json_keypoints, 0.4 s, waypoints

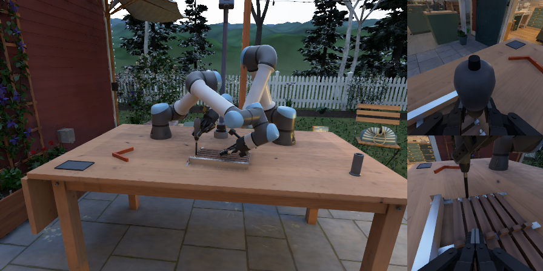R 441 33 47, -32 -79 -53, -93 37 1, 0. L 404 -111 141, 66 -51 -56, -60 -80 2, 29. Camera 1563 51 470, -95 -11 -28, -11 99 1
{"right": {"points": [479.2, 126.8, 110.2, 450.0, 28.9, 46.6, 431.4, 36.4, 46.7]}, "left": {"points": [325.5, -50.3, 208.2, 389.5, -130.7, 141.6, 418.8, -91.9, 140.8]}}

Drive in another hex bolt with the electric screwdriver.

{"right": {"points": [478.3, 125.6, 106.6, 448.9, 27.9, 42.6, 430.4, 35.4, 42.7]}, "left": {"points": [323.8, -55.5, 210.2, 397.0, -122.7, 142.2, 409.1, -106.7, 142.3]}}
